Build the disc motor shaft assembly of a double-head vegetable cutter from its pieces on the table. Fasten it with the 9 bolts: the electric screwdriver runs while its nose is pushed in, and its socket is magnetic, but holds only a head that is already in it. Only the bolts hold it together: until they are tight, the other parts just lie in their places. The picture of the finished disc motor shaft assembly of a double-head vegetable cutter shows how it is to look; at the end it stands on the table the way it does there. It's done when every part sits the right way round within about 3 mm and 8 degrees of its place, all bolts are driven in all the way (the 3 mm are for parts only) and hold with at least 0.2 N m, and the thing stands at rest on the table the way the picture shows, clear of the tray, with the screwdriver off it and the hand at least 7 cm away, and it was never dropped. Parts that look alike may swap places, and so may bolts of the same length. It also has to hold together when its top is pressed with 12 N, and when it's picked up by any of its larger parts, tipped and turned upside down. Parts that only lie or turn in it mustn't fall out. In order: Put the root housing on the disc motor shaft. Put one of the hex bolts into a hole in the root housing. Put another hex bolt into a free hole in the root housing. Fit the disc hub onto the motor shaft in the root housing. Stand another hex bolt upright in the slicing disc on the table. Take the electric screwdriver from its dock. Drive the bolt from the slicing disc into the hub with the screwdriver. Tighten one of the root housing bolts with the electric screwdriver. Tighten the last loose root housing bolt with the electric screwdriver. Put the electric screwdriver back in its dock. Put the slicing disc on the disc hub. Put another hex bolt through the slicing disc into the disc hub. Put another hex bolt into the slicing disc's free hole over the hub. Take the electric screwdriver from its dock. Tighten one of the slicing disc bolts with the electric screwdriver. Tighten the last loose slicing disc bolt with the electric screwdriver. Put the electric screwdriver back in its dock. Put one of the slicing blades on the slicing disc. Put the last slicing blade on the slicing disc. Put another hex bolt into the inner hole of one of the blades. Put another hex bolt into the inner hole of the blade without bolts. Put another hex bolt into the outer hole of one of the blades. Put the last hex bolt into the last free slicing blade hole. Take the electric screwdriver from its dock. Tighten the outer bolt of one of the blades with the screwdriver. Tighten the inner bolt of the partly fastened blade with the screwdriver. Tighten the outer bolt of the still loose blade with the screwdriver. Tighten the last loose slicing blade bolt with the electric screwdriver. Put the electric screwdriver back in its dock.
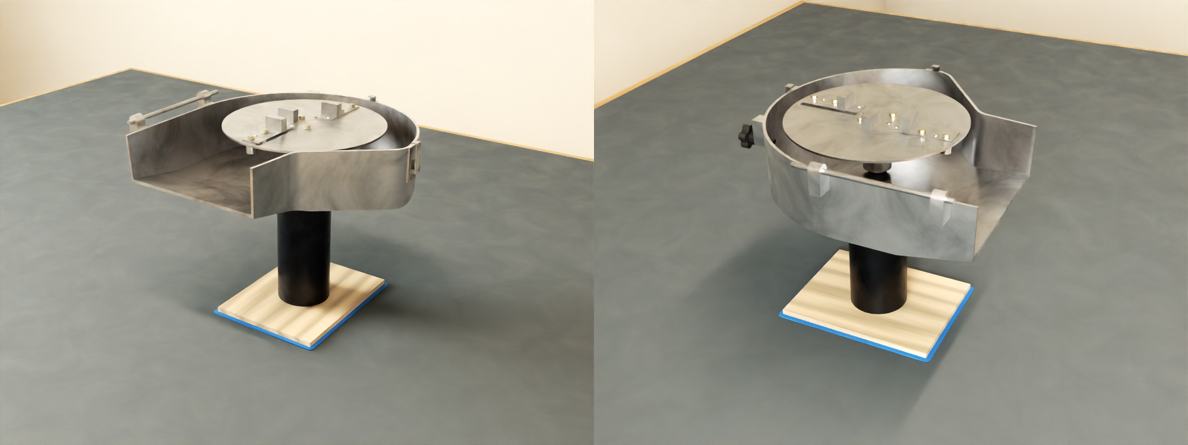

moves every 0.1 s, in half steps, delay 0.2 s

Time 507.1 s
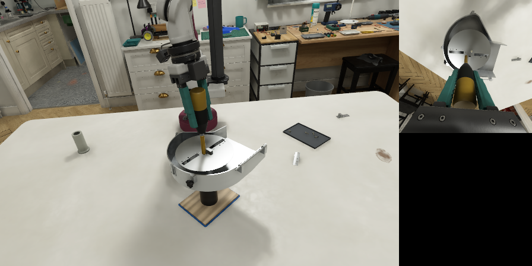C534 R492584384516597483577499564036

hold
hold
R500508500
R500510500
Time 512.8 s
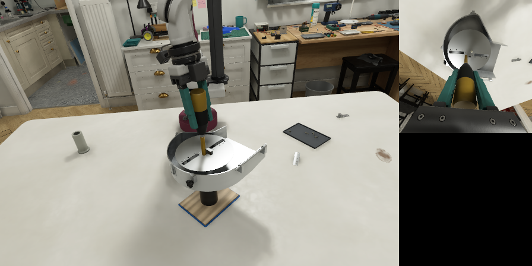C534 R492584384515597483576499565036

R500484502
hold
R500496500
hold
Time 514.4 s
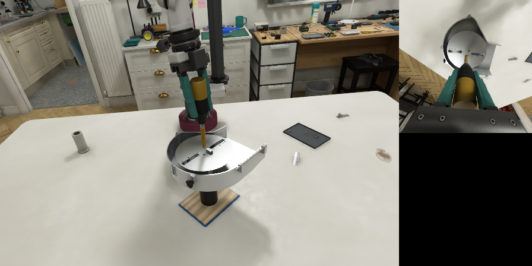C534 R493579387516597482576500565036

hold
hold
hold
hold
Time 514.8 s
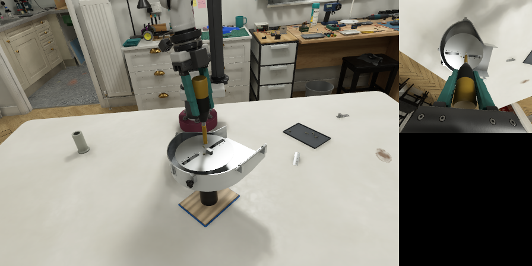C534 R493580390516597483576499565036

hold
R500498502
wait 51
R498500500
R494504505
R491508509
R493508505
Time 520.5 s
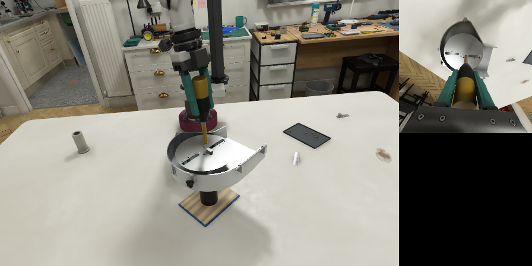C534 R493580390516597483576499565036

R498508500
R500506500
R500504502
R500502502
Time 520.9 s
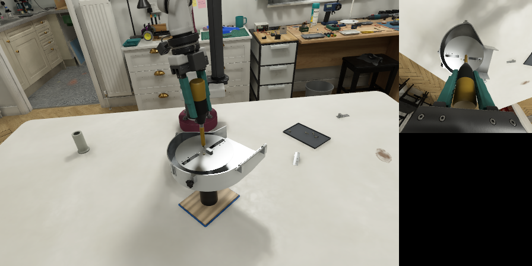C534 R492582391516597483576499565036

R502502500
R504502500
hold
R504502500
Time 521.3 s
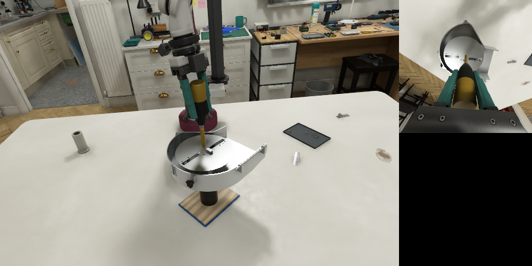C534 R492582391515597482576500565036

R504502500
hold
R504504502
hold
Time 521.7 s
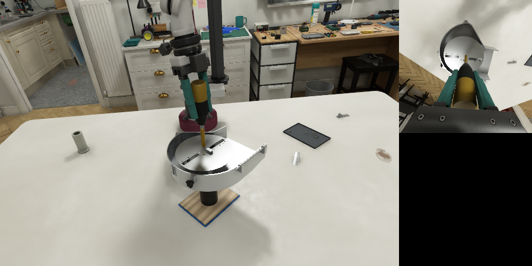C534 R492582391514597483576500565036

R502504500
hold
hold
hold
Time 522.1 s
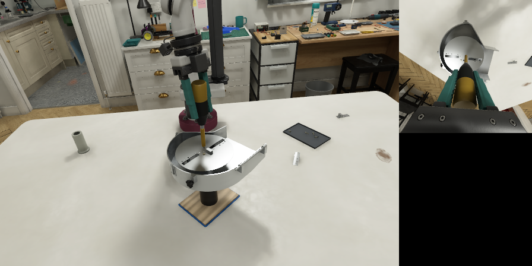C534 R492583391514597482576501565036

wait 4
R504504500
R504506500
hold
R502506500
hold
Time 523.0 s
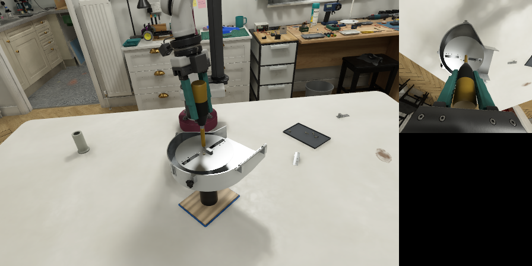C534 R492583391514597483576501565036

hold
R504502500
hold
R502500500
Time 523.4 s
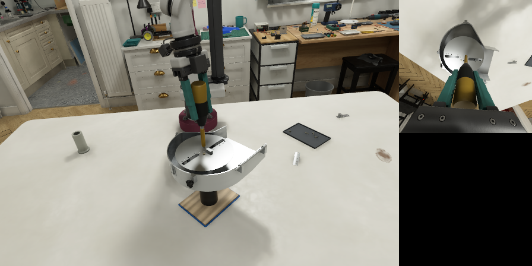C534 R492583391515597483576500565036

R502498500
R500500500
R500504500
hold
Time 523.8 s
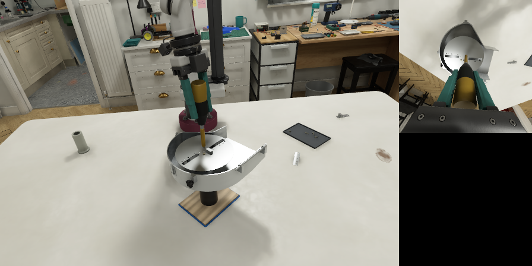C534 R492583391515597483576500565036

R502504500
hold
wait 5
R500500500
R498494500
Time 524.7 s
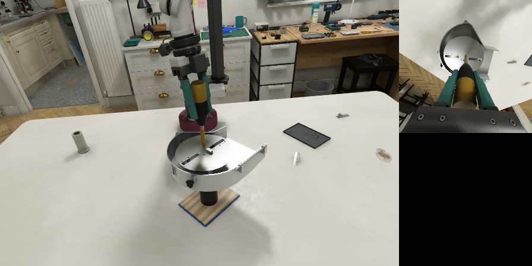C534 R492583391515597483576500565036

hold
R500500500
R500502500
hold
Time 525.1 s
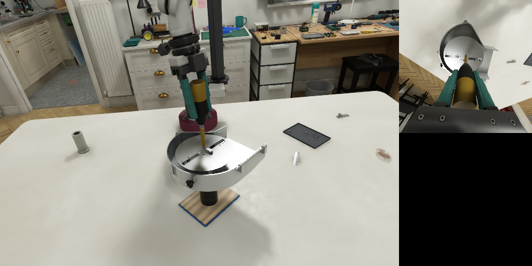C534 R492582391516597483576499565036

R502502500
hold
R504502500
hold
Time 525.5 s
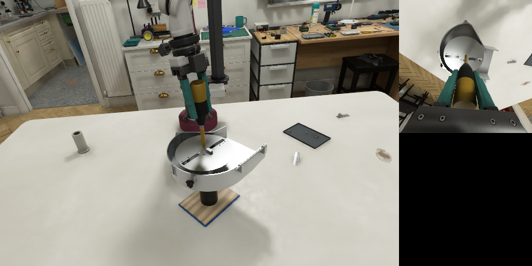C534 R492583391515597483576500565036

hold
R502504500
hold
hold
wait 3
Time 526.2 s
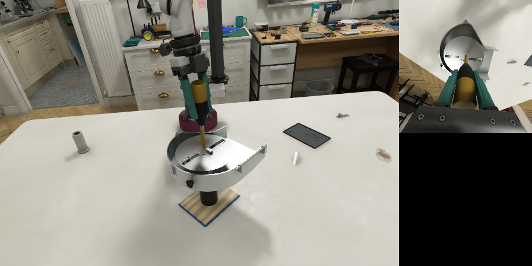C534 R492583391515597483576500565036

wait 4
R502504500
R502506500
hold
R502506500
hold
hold
hold
R502502500
R502498500
R502496500
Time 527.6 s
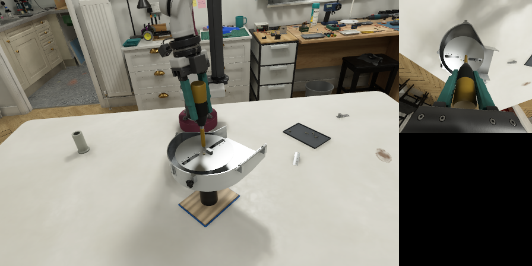C534 R492583391515597483576500565036

R502500500
R502504500
R502506500
hold
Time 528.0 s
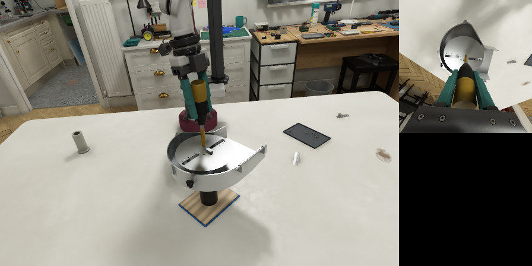C534 R492582391515597483576500565036

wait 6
R500502500
R498496500
R498494500
R498498500
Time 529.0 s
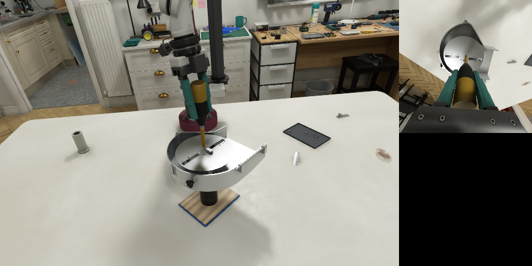C534 R492583391515597483576500565036

R498500500
R500500500
R502502500
hold
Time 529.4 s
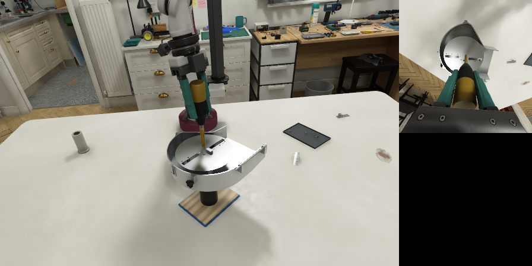C534 R492583391516597483576499565036

R504502500
hold
R504502500
R504504500
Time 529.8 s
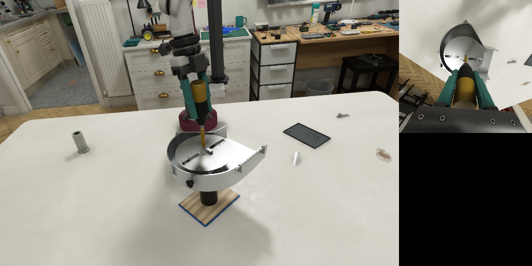C534 R492582391515597483576500565036

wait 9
R502504500
hold
R502506500
hold
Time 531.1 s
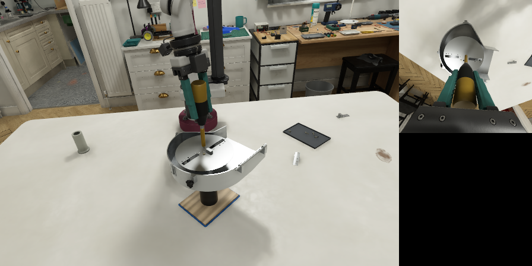C534 R492583391514597483576500565036

R502506500
hold
hold
R504502500
R502498500
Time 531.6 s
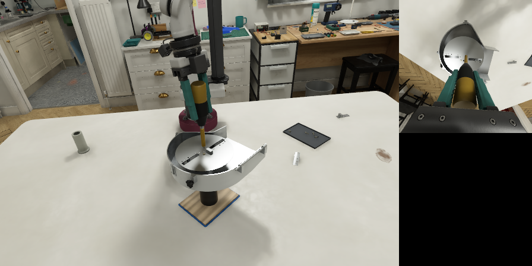C534 R492583391515597483576500565036

R502498500
R502498500
R500502500
R500504500
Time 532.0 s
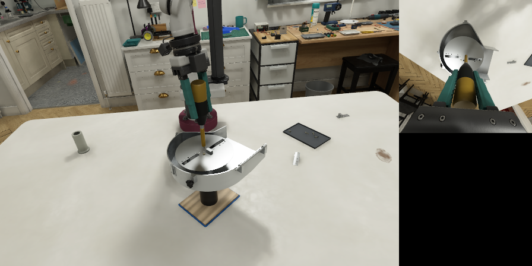C534 R492582391515597483576500565036

hold
R500504500
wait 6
R498498500
R496494500
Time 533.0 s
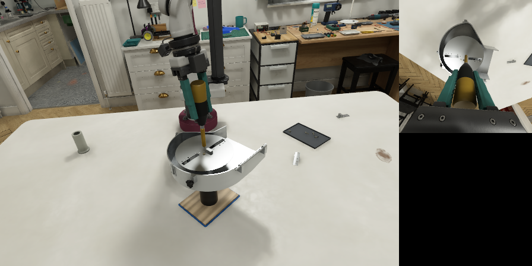C534 R492583391516597482576499565036

hold
R498500498
R500502500
hold
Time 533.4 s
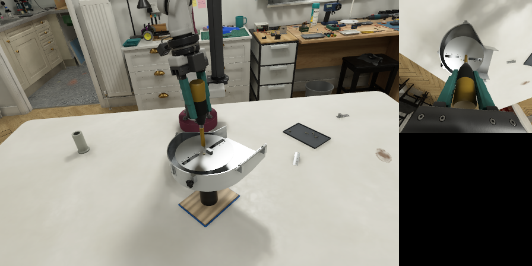C534 R492582391516597483576499565036

R502502502
R504502500
hold
R502502500
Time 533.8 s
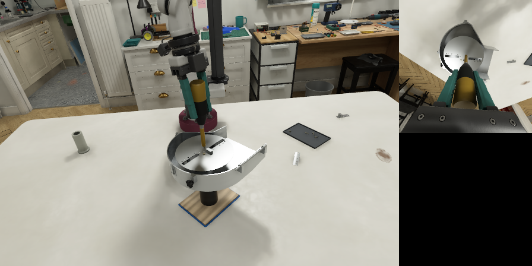C534 R492582391516597482576499565036

R502504500
hold
R502504500
hold
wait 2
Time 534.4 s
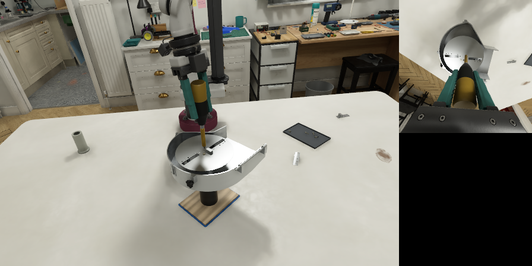C534 R492583391515597482576500565036

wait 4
R500504500
hold
R500506500
hold
hold
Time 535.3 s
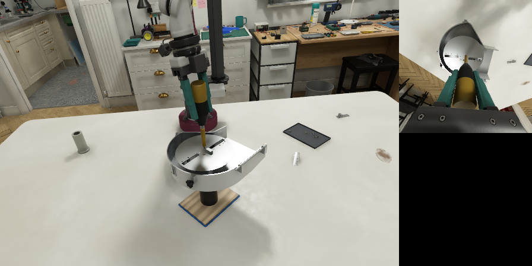C534 R492583391516597482576499565036

hold
hold
R500500500
R500498500
R500496500
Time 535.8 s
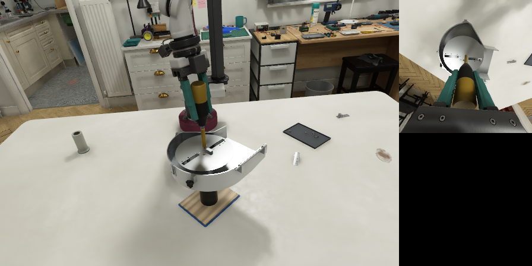C534 R492583391516597482576499565036

hold
R500500500
R498502500
hold
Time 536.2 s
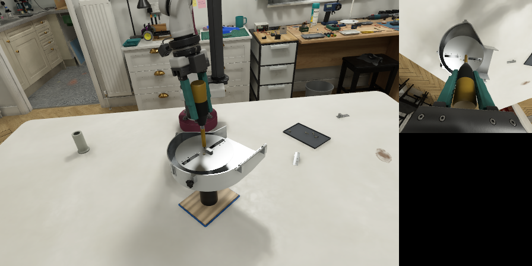C534 R492583391516597483576499565036

hold
hold
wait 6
R500502502
hold
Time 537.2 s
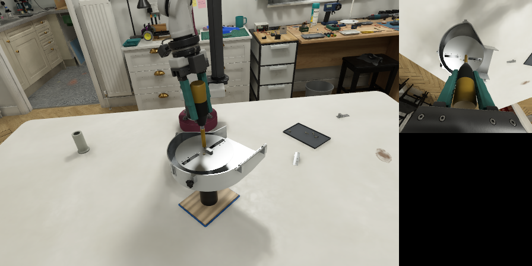C534 R492583391516597482576499565036

R500504500
hold
R500504500
hold
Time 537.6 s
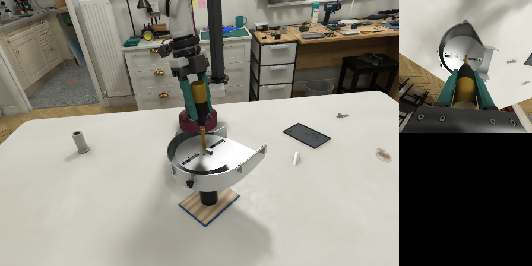C534 R492583391516597482576499565036

R500504500
R500506500
hold
R500506500
R500506500
R500508500
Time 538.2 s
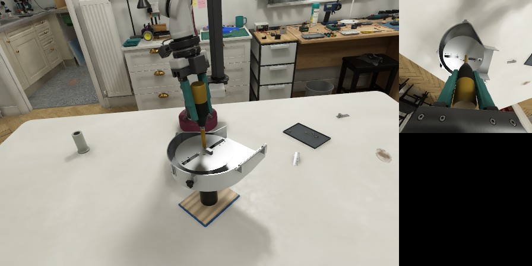C534 R492583391516597482576499565036

hold
R500508500
hold
hold
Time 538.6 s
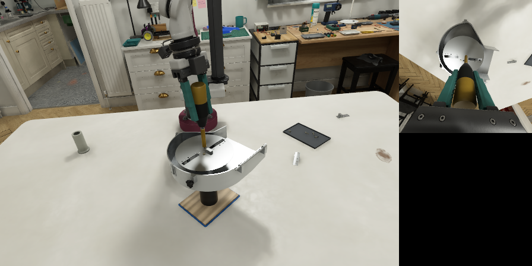C534 R492584391516597482576499565036

hold
hold
hold
hold
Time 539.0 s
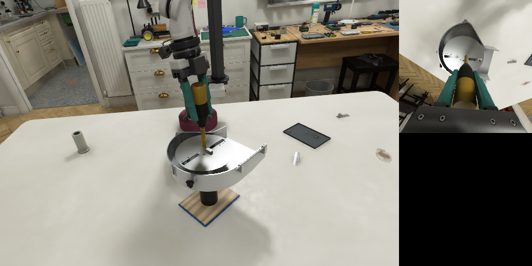C534 R492584391516597482576499565036

hold
hold
hold
hold
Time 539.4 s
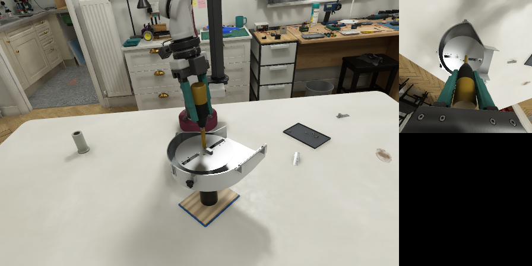C534 R492584391516597482576499565036

R500506500
R500508500
hold
hold
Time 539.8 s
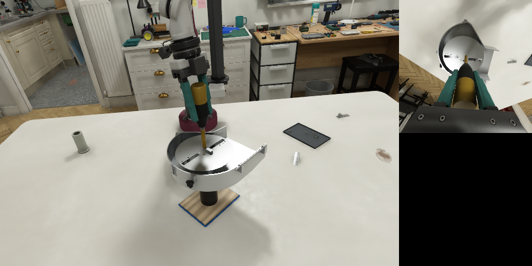C534 R492584391516597482576499565036

hold
R500508500
hold
hold
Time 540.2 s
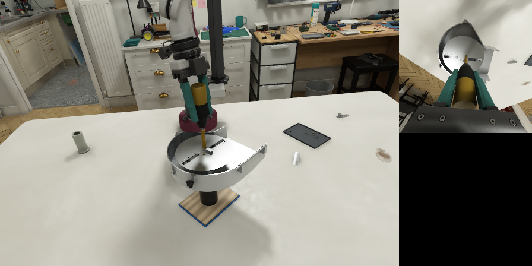C534 R492584391516597482576499565036

hold
R500508500
hold
R500506500
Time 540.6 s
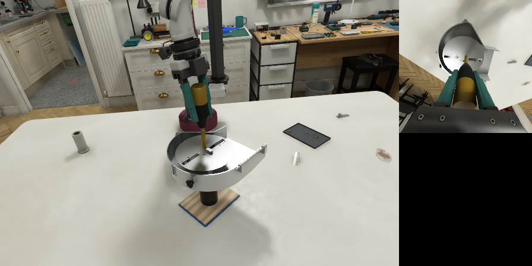C534 R492585391516597482576499565036

hold
hold
hold
hold
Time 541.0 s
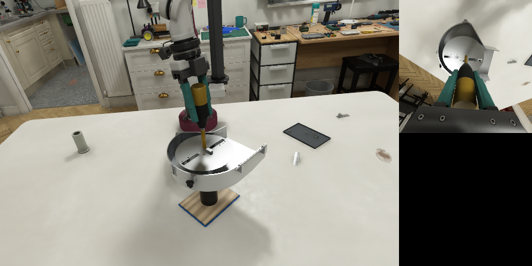C534 R492585391516597482576499565036

hold
hold
hold
hold
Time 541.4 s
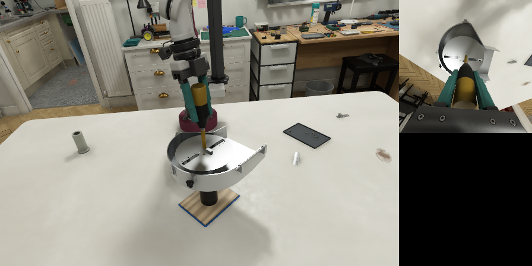C534 R492585391516597482576499565036

hold
hold
R500506502
hold
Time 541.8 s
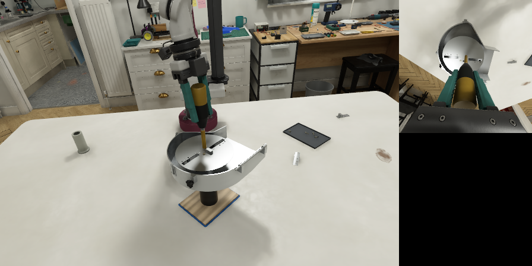C534 R492585391516597482576499565036

hold
R500506500
hold
R500508500
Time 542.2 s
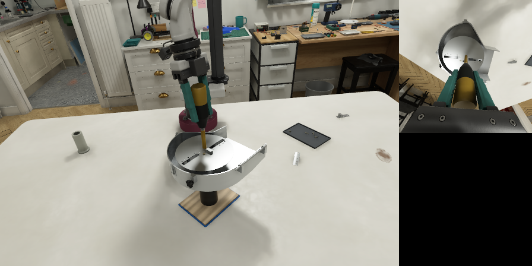C534 R492585391516597482576499565036

hold
hold
hold
hold
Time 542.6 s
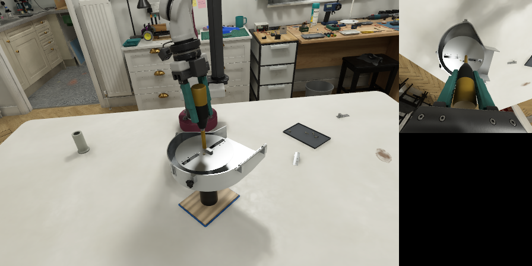C534 R492585391516597482576499565036

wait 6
R498508500
hold
R500508500
hold
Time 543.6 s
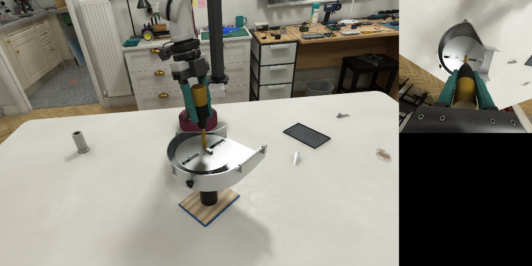C534 R492585391516597482576499565036

hold
R500510500
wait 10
R500508500
R500498500
R502490500
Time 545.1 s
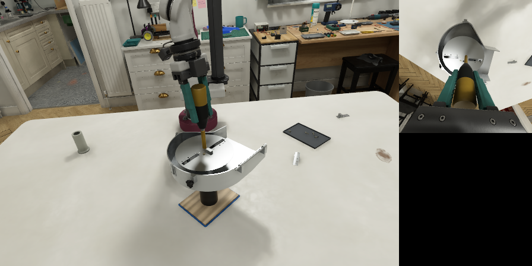C534 R492585391516597482576499565036

R502486500
R500482500
hold
hold
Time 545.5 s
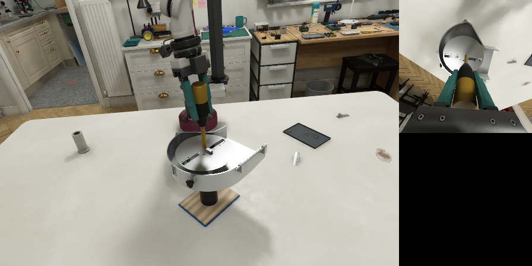C534 R493583391515597483576499565036

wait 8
R500496500
R500482502
R498466502
R471466497500512500500
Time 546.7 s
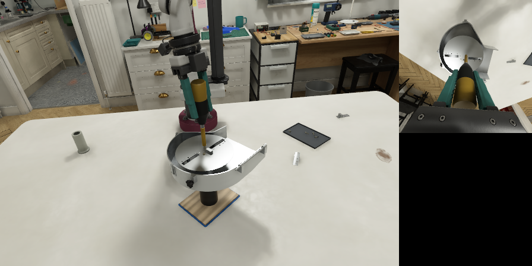C534 R492582391516597483576499565036

R435476491500526500500
R410488490502536502500
R398496492502542502500
R393502496500544502500
